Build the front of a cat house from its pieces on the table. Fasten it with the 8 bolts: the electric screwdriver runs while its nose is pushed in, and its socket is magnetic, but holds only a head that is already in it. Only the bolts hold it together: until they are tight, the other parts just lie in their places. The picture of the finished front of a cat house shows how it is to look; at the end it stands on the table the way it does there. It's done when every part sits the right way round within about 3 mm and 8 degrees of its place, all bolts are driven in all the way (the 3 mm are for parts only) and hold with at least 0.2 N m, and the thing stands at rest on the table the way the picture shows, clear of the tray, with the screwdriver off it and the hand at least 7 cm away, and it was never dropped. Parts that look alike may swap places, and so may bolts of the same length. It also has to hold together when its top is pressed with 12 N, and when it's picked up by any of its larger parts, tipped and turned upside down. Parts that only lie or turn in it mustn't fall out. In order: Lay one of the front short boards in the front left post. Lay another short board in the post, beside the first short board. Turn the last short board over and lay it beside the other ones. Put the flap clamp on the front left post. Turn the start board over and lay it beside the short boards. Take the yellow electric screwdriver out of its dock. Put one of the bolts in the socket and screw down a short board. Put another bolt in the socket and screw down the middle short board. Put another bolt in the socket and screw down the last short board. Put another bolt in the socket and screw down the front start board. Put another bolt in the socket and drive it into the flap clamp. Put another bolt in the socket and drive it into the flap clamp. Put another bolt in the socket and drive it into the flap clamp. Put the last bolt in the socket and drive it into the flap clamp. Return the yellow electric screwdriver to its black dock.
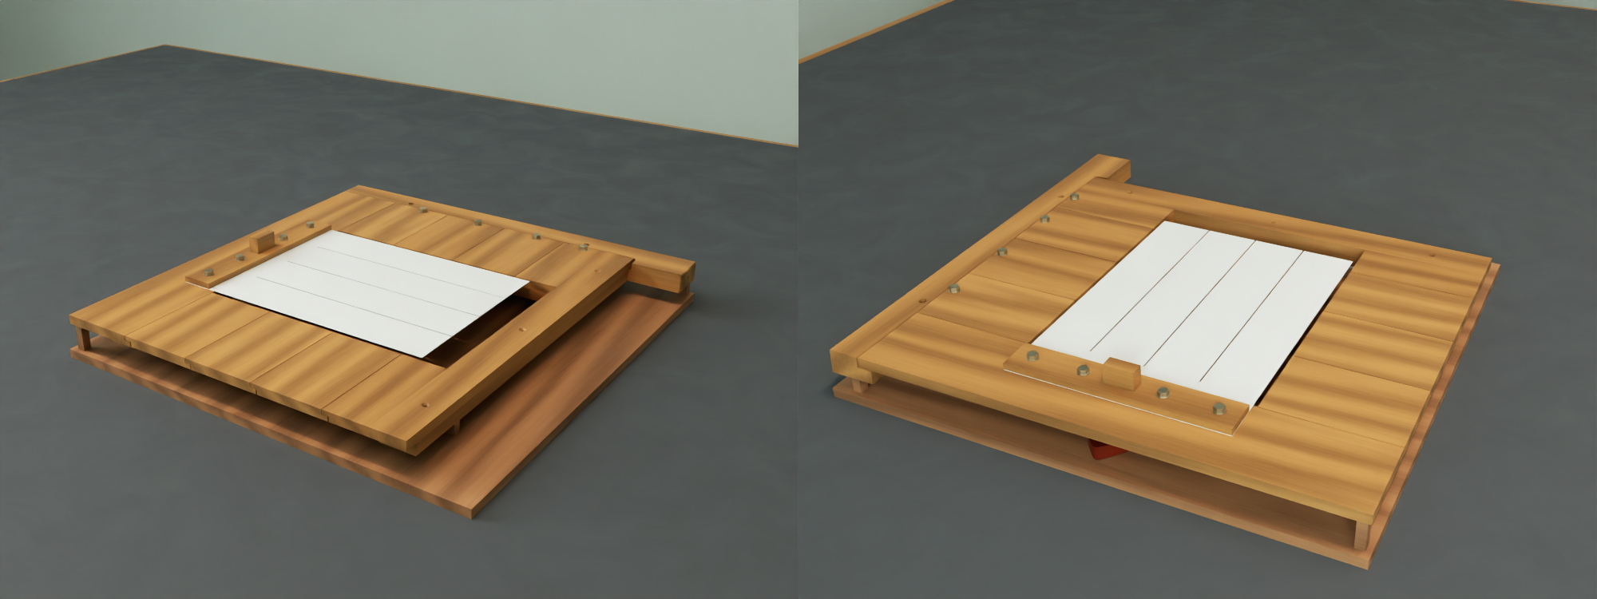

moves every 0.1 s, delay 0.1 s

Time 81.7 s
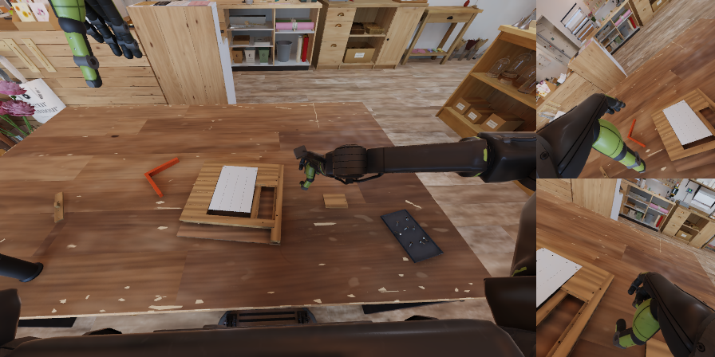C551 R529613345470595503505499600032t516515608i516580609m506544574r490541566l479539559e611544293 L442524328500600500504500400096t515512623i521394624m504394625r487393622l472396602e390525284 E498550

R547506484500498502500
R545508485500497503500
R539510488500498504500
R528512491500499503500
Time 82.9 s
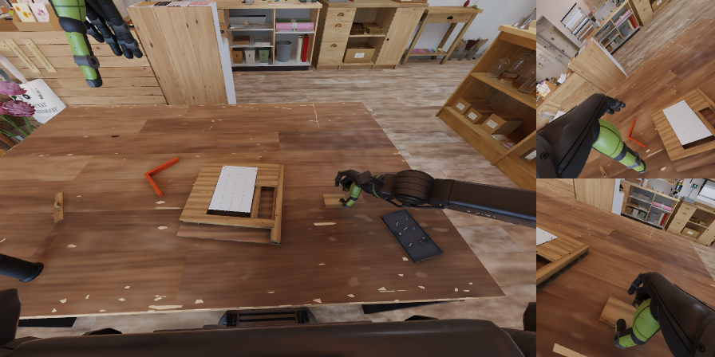C551 R557623336464593500500499600032t516515608i516580609m506544574r490541566l479539559e629550265 L442524328500600500504500400096t515512623i521394624m504394625r487393622l472396602e390525284 E498550

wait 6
R500500499
R500504499
R499510499
R499516500
R499518500
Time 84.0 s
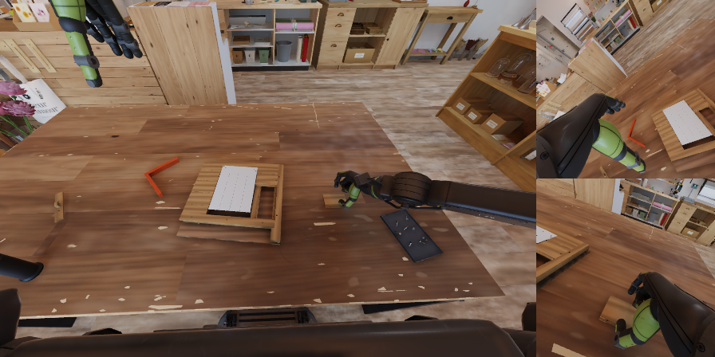C551 R557625337464593500500499600032t516515608i516580609m506544574r490541566l479539559e629551266 L442524328500600500504500400096t515512623i521394624m504394625r487393622l472396602e390525284 E498550

R499516499
R500511499
R500506499
R499502499
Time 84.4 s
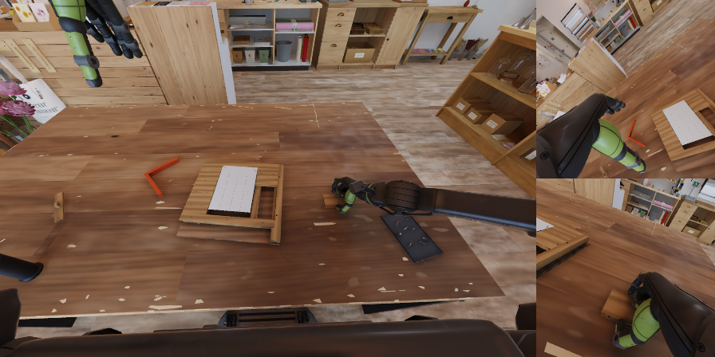C551 R557632337464593500500500600032t516515608i516580609m506544574r490541566l479539559e628554268 L442524328500600500504500400096t515512623i521394624m504394625r487393622l472396602e390525284 E498550

hold
Rt500505499i500495498
hold
hold
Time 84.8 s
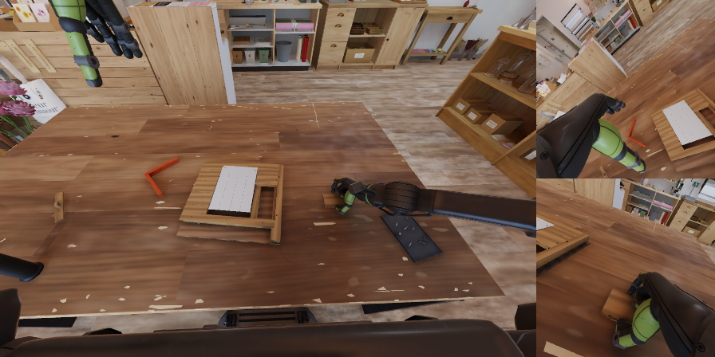C551 R557632337464593500500500600031t516516607i516578609m506544574r490541566l479539559e628554268 L442524328500600500504500400096t515512623i521394624m504394625r487393622l472396602e390525284 E498550

Ri500499499
Rt500505499i500497499m500500499r500500499l500500499
Rt500508498i501494498m500500497r500500497l501500497
hold
Rm500500497r500500497l501501497
Rm500500497r500500497l500500498
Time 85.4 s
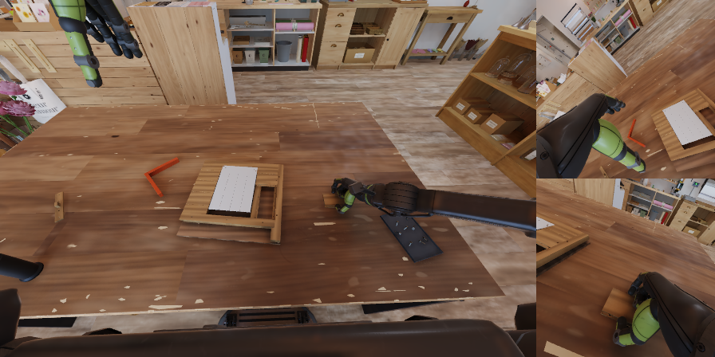C551 R557633337464593500500499600028t517518607i516577608m506544571r490541564l479539557e628554268 L442524328500600500504500400096t515512623i521394624m504394625r487393622l472396602e390525284 E498550

Rm500500497l500500498
Rm500500497r500500497l500500498
Rm500500497l500501498e503524487
R500498500m500500497r500501497l500501498
